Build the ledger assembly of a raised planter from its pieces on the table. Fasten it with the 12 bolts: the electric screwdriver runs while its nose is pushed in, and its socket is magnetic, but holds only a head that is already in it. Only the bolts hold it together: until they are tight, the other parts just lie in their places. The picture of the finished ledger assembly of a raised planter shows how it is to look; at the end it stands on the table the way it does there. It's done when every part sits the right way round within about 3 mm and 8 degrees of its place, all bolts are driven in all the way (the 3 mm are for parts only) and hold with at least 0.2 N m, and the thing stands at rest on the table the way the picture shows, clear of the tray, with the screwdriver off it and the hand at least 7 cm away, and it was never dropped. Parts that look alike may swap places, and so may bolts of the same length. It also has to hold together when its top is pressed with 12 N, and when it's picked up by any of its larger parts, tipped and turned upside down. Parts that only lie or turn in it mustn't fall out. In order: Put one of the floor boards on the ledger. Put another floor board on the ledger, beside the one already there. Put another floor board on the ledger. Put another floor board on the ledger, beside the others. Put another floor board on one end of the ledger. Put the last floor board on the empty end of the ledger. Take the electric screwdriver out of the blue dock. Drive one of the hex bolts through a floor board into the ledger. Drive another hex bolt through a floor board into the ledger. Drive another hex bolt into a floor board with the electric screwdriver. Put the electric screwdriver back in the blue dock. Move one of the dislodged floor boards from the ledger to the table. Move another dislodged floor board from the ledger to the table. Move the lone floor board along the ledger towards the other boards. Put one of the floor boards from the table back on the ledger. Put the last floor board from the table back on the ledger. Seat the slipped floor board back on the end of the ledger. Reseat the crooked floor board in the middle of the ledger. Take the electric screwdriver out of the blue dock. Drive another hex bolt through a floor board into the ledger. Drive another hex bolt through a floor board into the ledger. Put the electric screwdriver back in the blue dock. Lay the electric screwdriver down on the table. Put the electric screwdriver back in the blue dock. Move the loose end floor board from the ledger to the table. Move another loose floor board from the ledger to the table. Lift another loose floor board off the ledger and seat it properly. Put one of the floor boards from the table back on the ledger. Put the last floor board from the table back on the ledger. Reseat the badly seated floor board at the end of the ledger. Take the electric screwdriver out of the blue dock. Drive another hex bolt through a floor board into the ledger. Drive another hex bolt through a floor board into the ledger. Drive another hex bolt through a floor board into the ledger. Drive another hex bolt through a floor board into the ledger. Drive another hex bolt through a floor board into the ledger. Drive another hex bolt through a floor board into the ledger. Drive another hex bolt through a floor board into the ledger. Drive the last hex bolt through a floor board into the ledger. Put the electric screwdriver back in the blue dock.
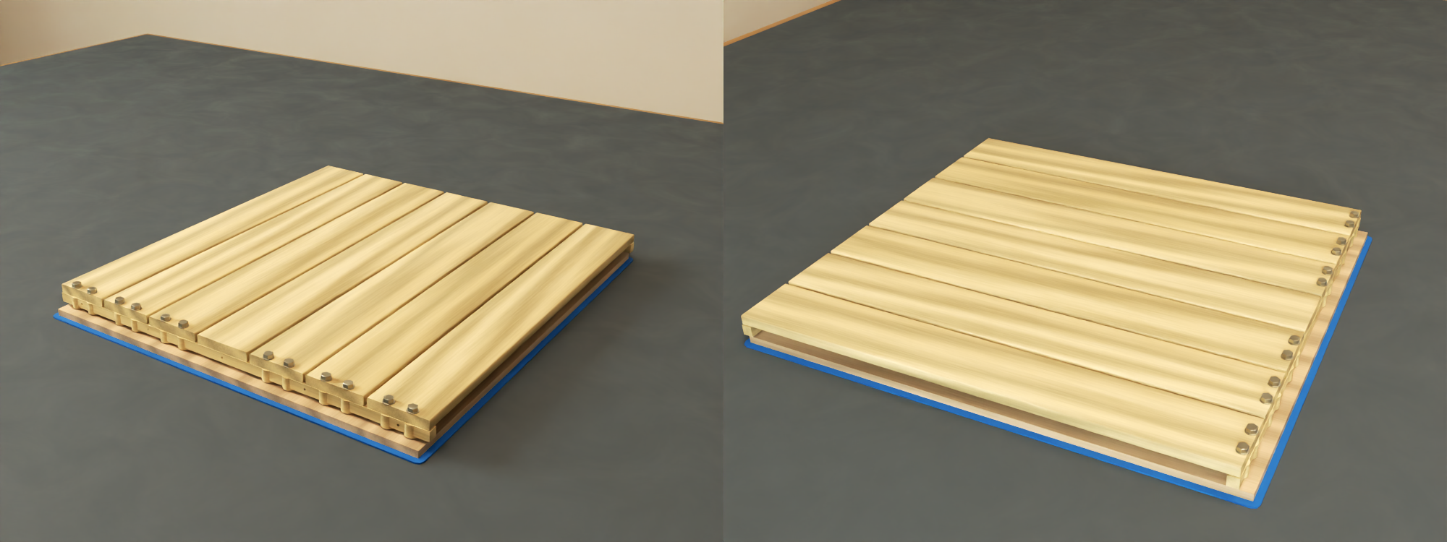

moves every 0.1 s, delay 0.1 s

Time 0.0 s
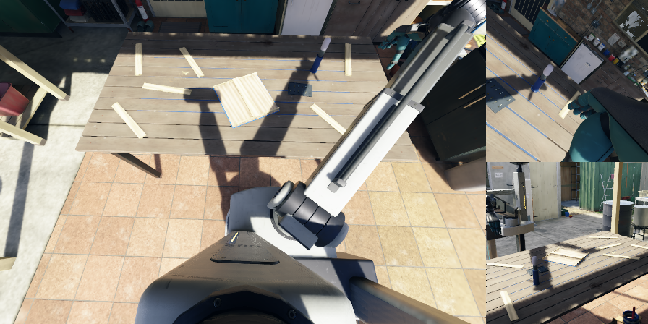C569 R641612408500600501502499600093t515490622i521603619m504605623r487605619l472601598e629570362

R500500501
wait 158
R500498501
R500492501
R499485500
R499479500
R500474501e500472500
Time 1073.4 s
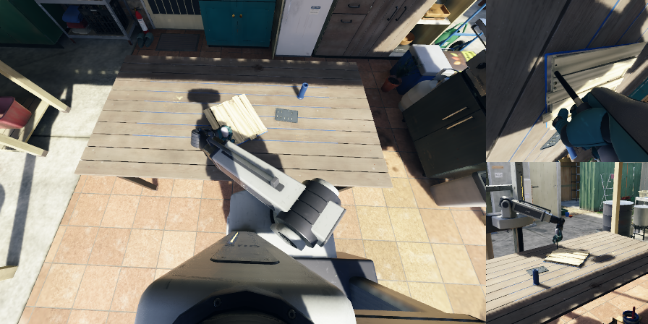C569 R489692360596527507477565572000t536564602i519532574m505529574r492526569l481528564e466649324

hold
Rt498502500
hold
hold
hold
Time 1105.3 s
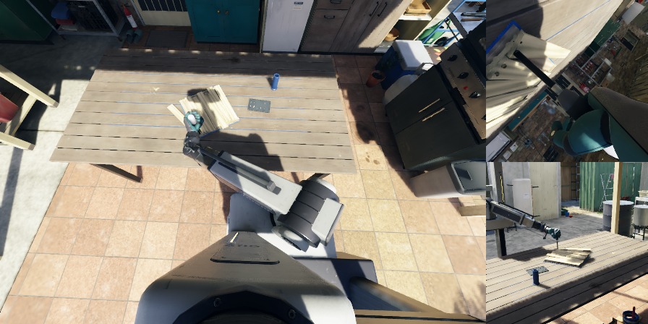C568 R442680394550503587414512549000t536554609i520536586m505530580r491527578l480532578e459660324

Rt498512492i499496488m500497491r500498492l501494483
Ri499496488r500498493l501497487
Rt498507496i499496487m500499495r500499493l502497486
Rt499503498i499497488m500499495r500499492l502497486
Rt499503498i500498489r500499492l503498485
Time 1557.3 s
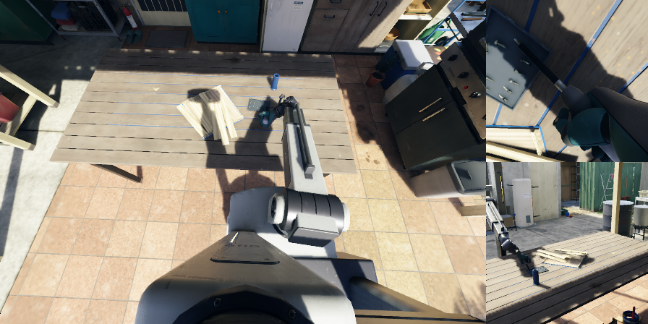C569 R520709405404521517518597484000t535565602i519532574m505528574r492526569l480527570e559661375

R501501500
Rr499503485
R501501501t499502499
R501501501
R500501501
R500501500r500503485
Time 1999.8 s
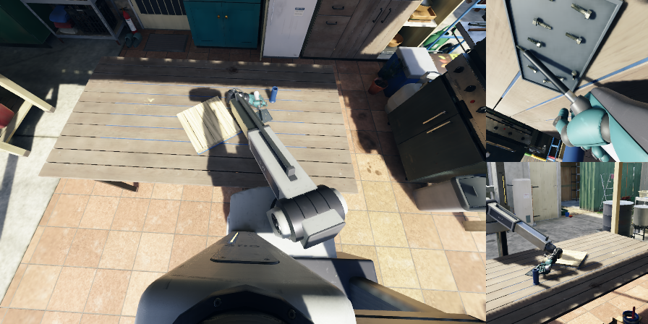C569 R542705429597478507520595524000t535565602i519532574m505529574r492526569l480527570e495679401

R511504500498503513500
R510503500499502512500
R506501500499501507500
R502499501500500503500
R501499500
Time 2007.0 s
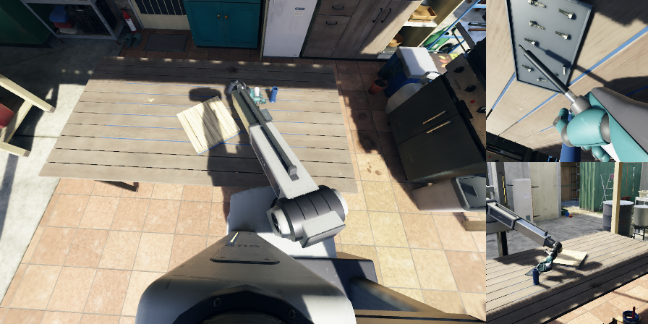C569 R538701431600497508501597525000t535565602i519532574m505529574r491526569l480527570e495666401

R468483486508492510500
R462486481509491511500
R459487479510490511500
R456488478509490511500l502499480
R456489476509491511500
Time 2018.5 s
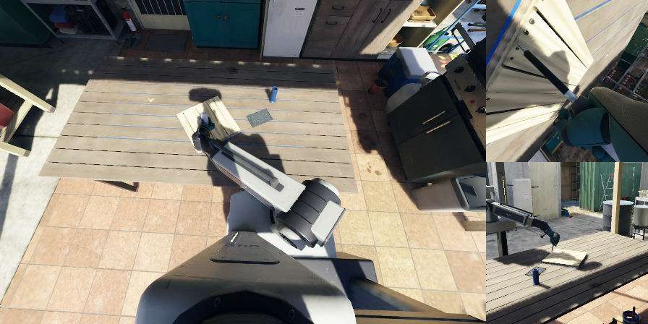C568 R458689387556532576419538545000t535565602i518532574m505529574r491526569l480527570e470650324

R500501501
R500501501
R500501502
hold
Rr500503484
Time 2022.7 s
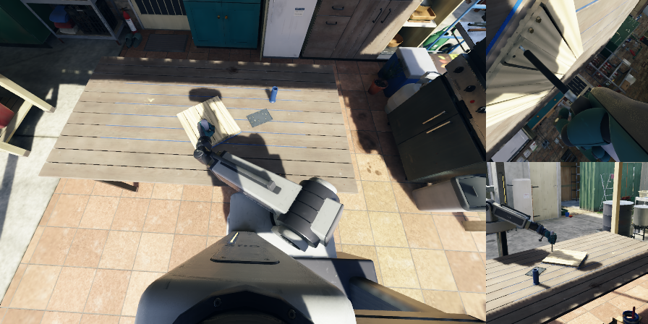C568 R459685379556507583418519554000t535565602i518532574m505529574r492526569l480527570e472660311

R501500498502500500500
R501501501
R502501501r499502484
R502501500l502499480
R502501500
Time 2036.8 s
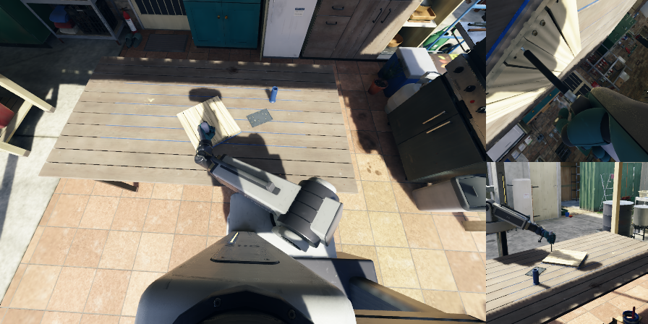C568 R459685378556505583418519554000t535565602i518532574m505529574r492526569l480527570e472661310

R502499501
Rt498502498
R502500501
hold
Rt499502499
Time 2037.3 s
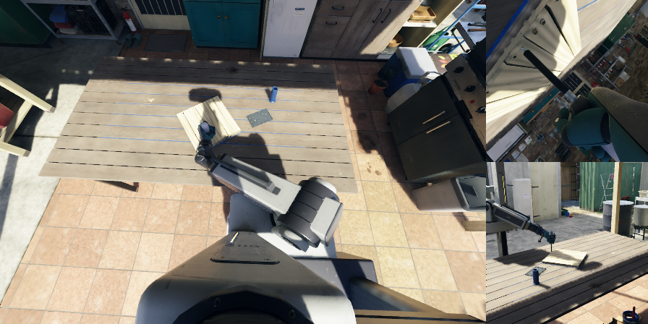C568 R460685378556505583418518554000t535566601i518532574m505529574r492526569l480527570e472661310

hold
hold
Rl502500481
hold
Rt499502500
Rr500503484
hold
hold
hold
hold
Rt499503498
hold
hold
hold
hold
hold
hold
Rr499502484
hold
hold
hold
hold
hold
hold
Rt499503498
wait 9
Rl502500480
hold
hold
Rr500503484
hold
hold
Rt498502498
hold
hold
Rt499502499
hold
Rt499502500
hold
Rr499502484
Rt499502499
hold
hold
hold
hold
hold
hold
R501501501
hold
R501501500
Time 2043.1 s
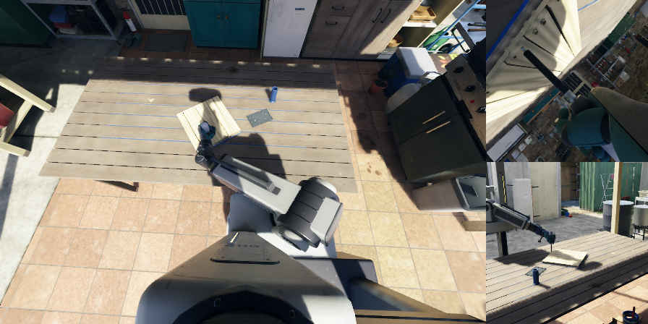C568 R460685378556505583418519554000t535565602i518532574m505529574r492526569l480527570e472661310

R501501500
hold
R501500501
hold
Rr500503484
hold
hold
Rt499503498
hold
hold
hold
hold
hold
hold
hold
Rt499502499
hold
hold
hold
hold
hold
hold
Rr499502484
Rl503500480
hold
hold
hold
Rl502500480
hold
R501500501
Rr500503484
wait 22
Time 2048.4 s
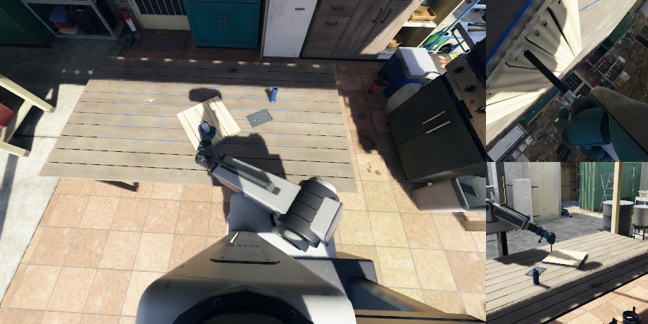C568 R460686378556506583418518554000t535565602i518532574m505529574r492526569l480527570e472662310

hold
R502501501
R502502502
R502502502t499501499
R502502502
R502502501
hold
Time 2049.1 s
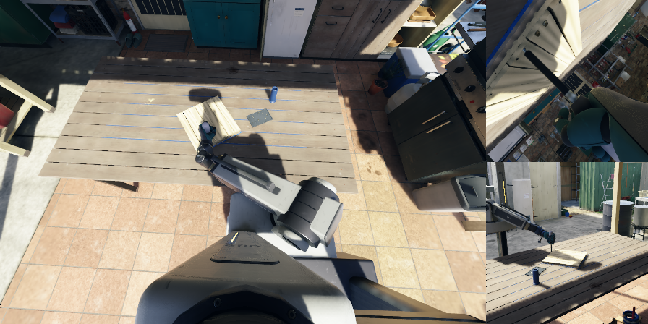C568 R460686379556507583418518554000t535565601i518532574m505529574r492526569l480527570e473662311

R501502501
R501503501t499502500
hold
R501502501
hold
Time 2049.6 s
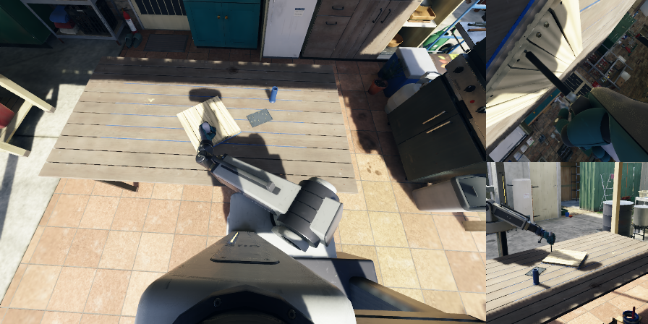C568 R460687379556507583418518554000t535565602i518532574m505529574r492526569l480527570e473662311

R501502502
Rt499502498
R501502501
R501502501
Rt499502499
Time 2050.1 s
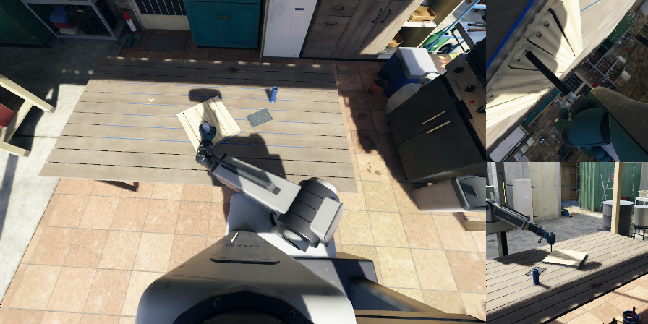C568 R460687379556507583418518554000t535565602i518532574m505529574r492526569l480527570e473662311

hold
R501502501
hold
hold
hold
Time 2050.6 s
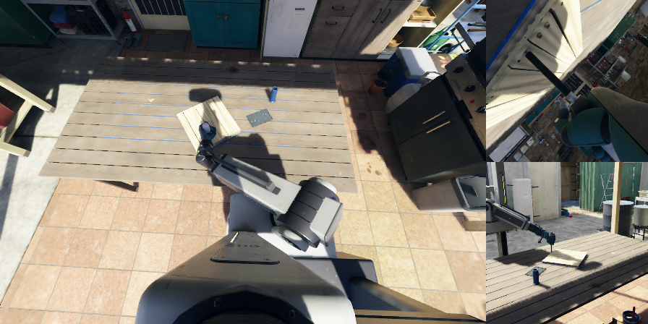C568 R460687379556507583418518554000t535565602i518532574m505529574r492526569l480527570e473662311

hold
Rt499503499
R501502501
hold
R502502501
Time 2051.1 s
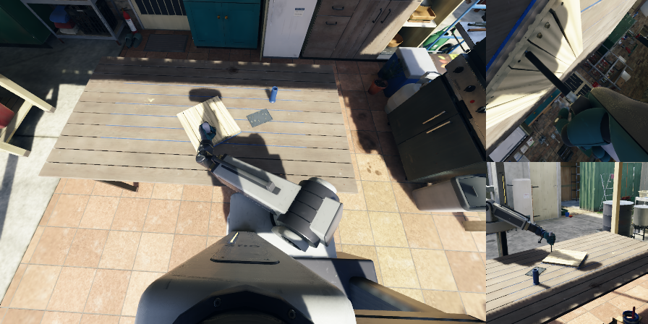C568 R460687379556507583418518554000t535565602i518532574m505529574r492526569l480527570e473662311

hold
R502501500
hold
hold
R501502501
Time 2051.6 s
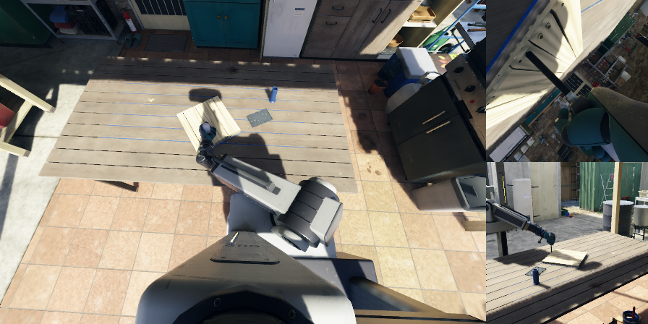C568 R460687378556507583418518554000t535565602i518532574m505529574r492526569l480527570e473662311

Rt498502498
hold
hold
hold
Rt499502499
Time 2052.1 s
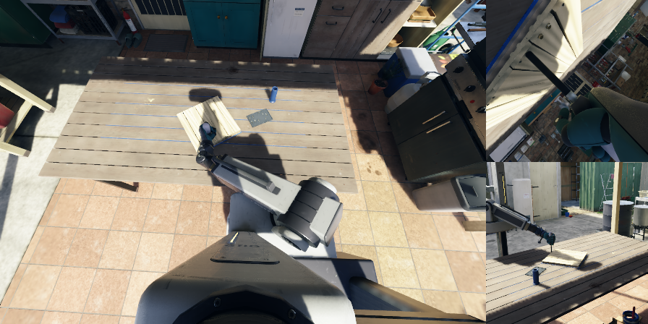C568 R460688378556507583418518554000t535566601i518532574m505529574r492526569l480527570e473663311

R500501501
R500502502
hold
hold
R502501501r499502484
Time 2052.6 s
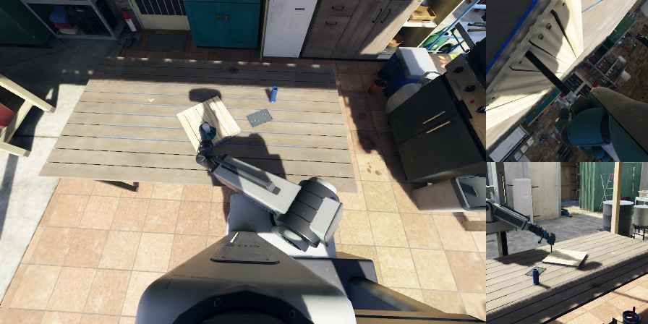C568 R460688379556507583418518554000t535566601i518532574m505529574r492526569l480527570e472663311

hold
Rt499501500
R502502501
R502502501
hold
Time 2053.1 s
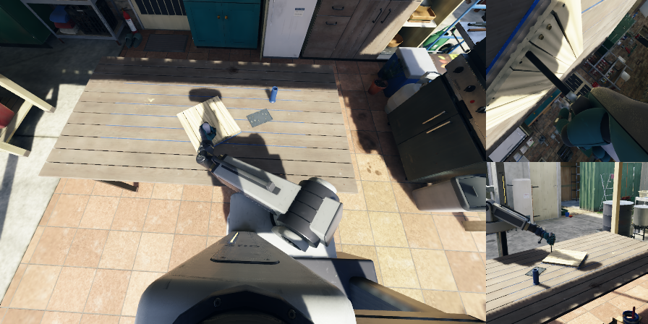C568 R460688379556507583418518554000t535565602i518532574m505529574r491526569l480527570e473663311

Rt499502499
R500502501
Rr500503484
hold
hold
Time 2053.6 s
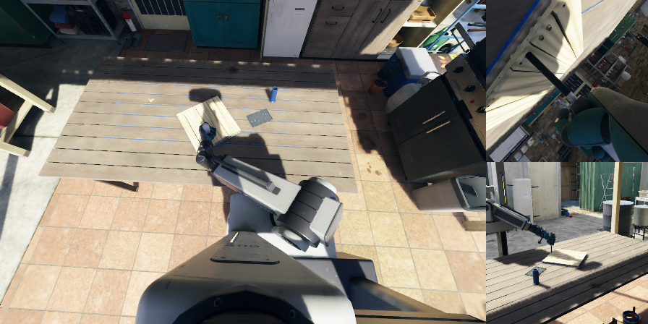C568 R460688379556507583418518554000t535565602i518532574m505529574r491526569l480527570e472663311

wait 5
R501500501
R500499501r500503483
R500497501
R500496500
R500496500
R501495500
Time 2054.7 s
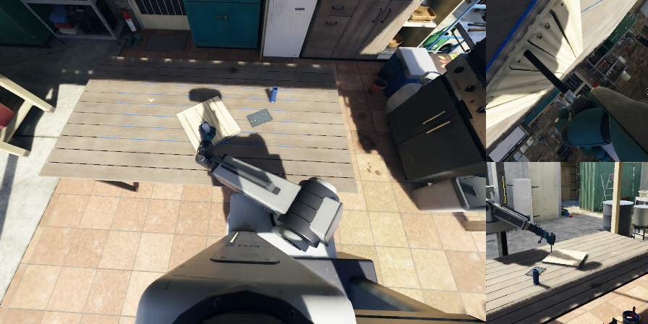C568 R460687378556506583418519554000t535565602i518532574m505529574r492526569l480527570e472662310

R501494501
R501494501
R502496501
Rt499503498
hold
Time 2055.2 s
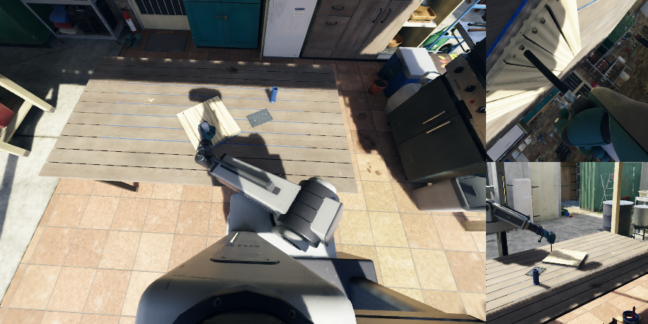C568 R460684378556505583418519554000t535565602i518532574m505529574r492526569l480527570e473661310

hold
hold
hold
hold
Rt499502499r500502483
hold
hold
hold
hold
hold
hold
hold
hold
Rr499502483
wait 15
Rr500503483
Rl502499479
hold
hold
hold
hold
hold
hold
Rl503500479
hold
hold
hold
hold
hold
hold
hold
hold
Rl502499480
hold
hold
hold
Rr499502483
hold
hold
hold
hold
hold
R501498502499501500500l503500480
R503495509495503497500
R507492517492505494500
R512492526489507492500
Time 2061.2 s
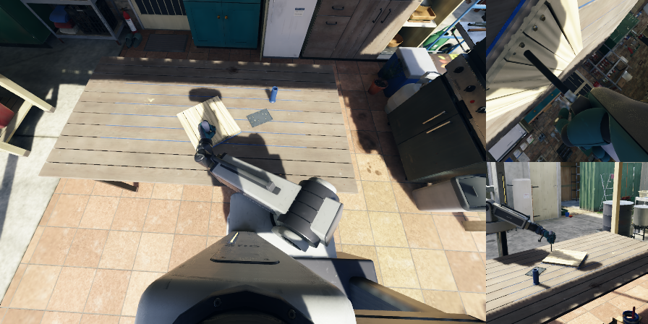C568 R461683381559507581420524556000t535565602i518532574m505529574r491526569l480527570e471657314

R517495532488509490500
R522498536487509490500
R526500537487509490500l502499480
R527501537487509490500
R528503537487509490500r500503484
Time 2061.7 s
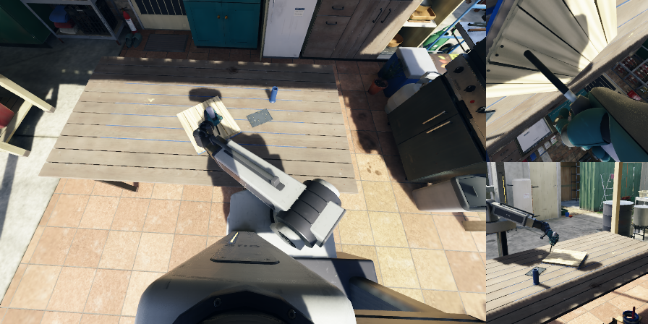C568 R472682398573510568437550559000t535565602i518532574m505529574r491526569l480527570e469650336

R531506537487509490500
R533508537488509490500
R536510537488509490500
R539511537487510490500
R541511535487509490500
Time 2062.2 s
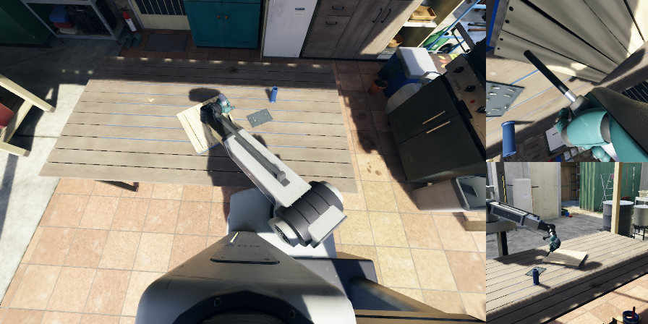C569 R494686411585508552460574554000t535565602i518532574m505529574r492526569l480527570e476652357

R542512533487509490500l503500480
R542514532487509490500
R540517531488509490500
R538519528488509489500
R535520525488509490500
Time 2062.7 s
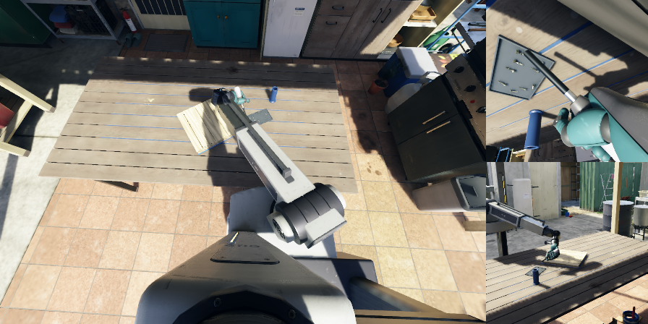C569 R516694428594500535485591539000t535565602i518532574m505529574r492526569l481527570e483660384

R531519521489509491500
R525518516490508492500
R517516510493505494500l502499480
R510513505496503497500
R505507501498501499500
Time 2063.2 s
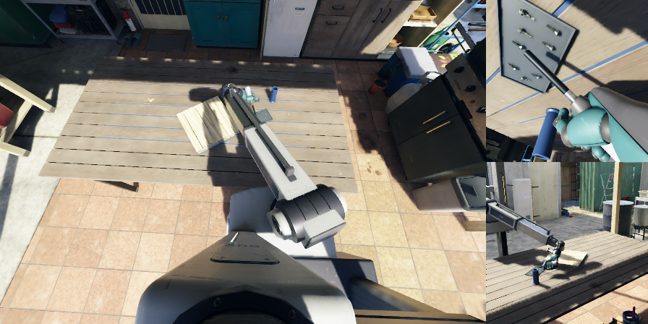C569 R529703436597490524504597523000t535565602i518532574m505529574r492526569l480527570e488672400

hold
hold
hold
Rl502500480
hold
hold
hold
hold
hold
hold
Rl503500480
hold
Rr499502483
hold
hold
Rl502500480
hold
hold
hold
hold
hold
Rr500503484
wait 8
R501501500500500501500
R501503500499499504500
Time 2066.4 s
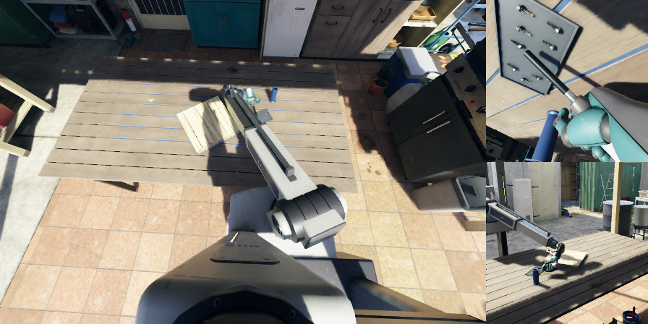C569 R530704436597490523505597522000t535565602i518532574m505529574r492526569l480527570e488673400

R500504499498498506500
R501504499498497507500
R502504500498497507500
R502504500497497507500
R502505500497497507500
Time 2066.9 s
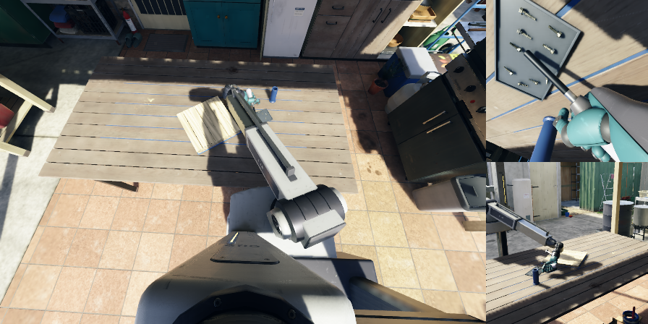C569 R530708436596501528493598518000t535565602i518532574m505529574r492526569l480527570e491670399

R502505499498497507500
R502504499498497507500
R502504499498497507500
R501504500498497505500
R501503500
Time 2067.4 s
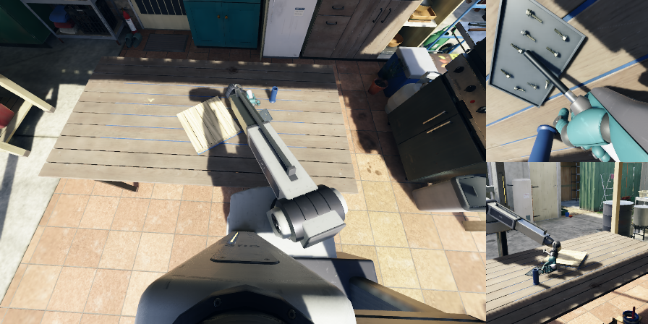C569 R530710436594512533483597514000t535565602i518532574m505529574r492526569l480527570e495668397

hold
R502501500
R501501499
R501502499
Rt498503499
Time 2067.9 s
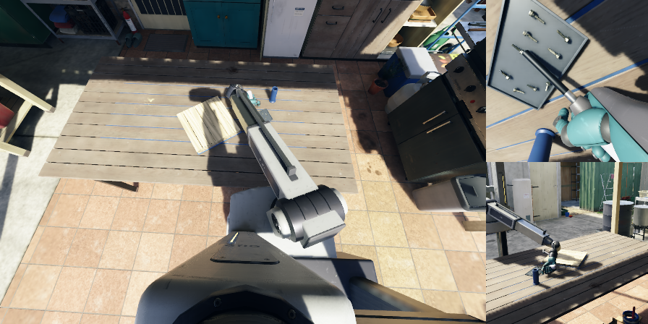C569 R530711436593513534482597513000t535565602i518532574m505529574r492526569l480527570e495668397

R501499500
hold
Rt499503498
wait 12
Rl502499480
hold
hold
hold
hold
hold
hold
Rl503500480
hold
Rt499503498
hold
hold
hold
hold
hold
Rl502499480
hold
hold
R501500501
R501500502r499502483
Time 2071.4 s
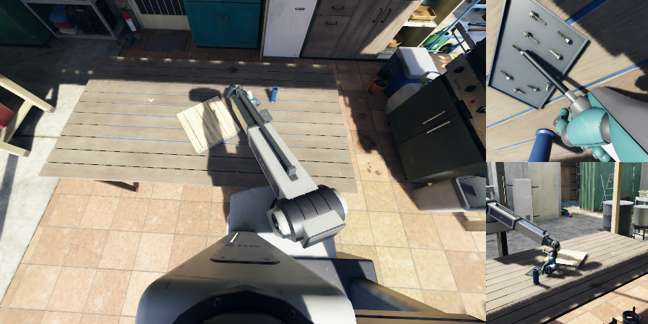C569 R530711436593513534482597513000t535565602i518532574m505529574r492526569l480527570e495668397

R501499502
R502498500
R503498498
R503499497
R503499496
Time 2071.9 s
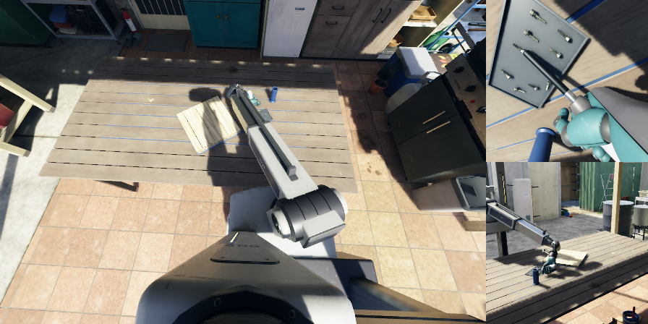C569 R531711435593513534482597513000t535566601i518532574m505529574r491526568l480527570e496668396

R502498496
R502499495l503500480
R503500494
R503500494t499503499r500503484
R504500494
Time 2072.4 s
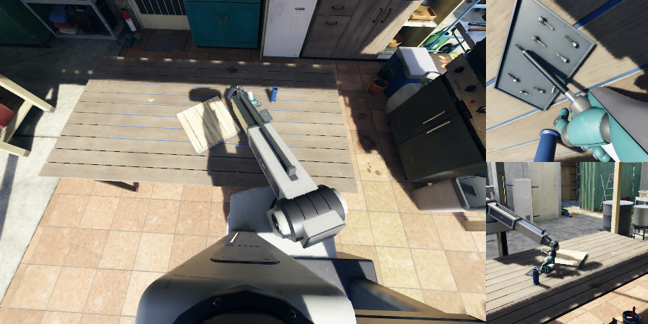C569 R532711432593513534482597514000t535566602i518532574m505529574r491526568l480527570e497668393

R503500496
hold
R501500500
hold
hold
Rl502499480
hold
hold
hold
hold
Rl502500480
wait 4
Rl503500480
hold
hold
Rt498503498
hold
hold
hold
R502499500501502500500t499502498l502499480
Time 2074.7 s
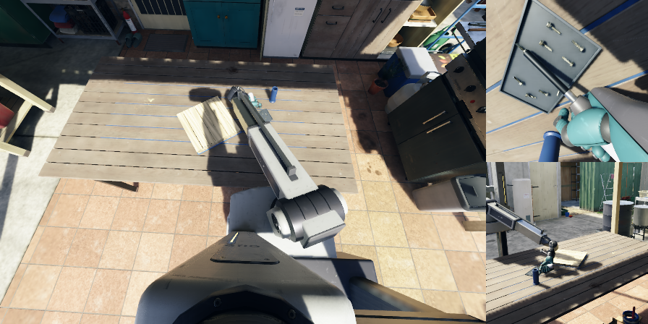C569 R532711431593513534482597513000t535566602i518532574m505529574r492526569l481527570e497668392

R506498498502506498500
R507499497501506498500
R502502498499499503500
R497502499498494507500
R496499498500494501500t499502499
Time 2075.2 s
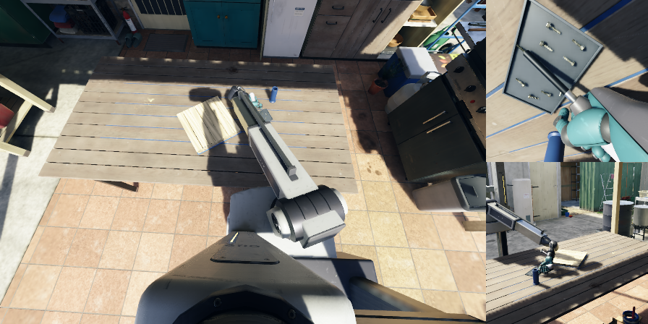C569 R533711430594515531480597513000t535566601i518532574m505529574r492526569l480527570e498667392

R495497497502495496500
R494498497501494498500
R495499497500493501500
R498499498500495502500
Rt499502500l503500480
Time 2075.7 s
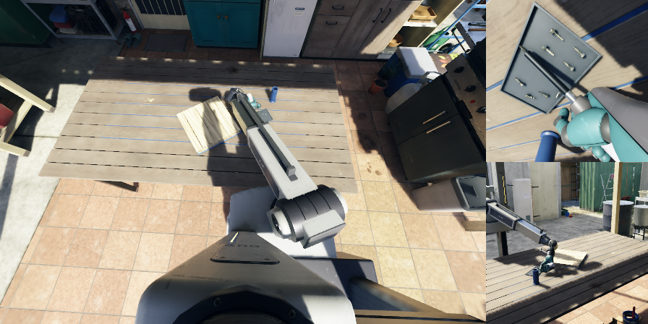C569 R530710430591513539481597513000t535566601i518532574m505529574r492526569l480527570e497667388

R501499498
R501499499
R501499499
R501499499
hold
Rt499502498
Rl502500480
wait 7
R501499500t499502500
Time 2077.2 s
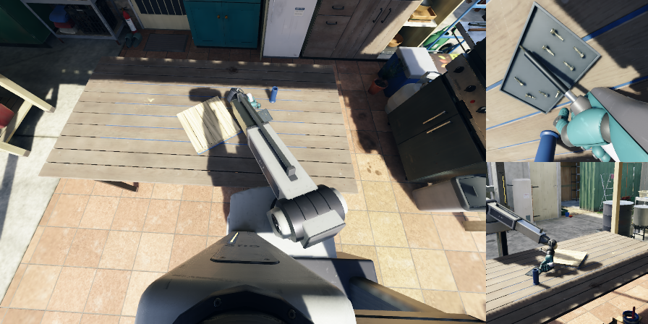C569 R530710430591513539481597513000t535566601i518532574m505529574r492526569l480527570e497667388

R500498502
R499496503
R499494504l503500480
R500494506
R501495508
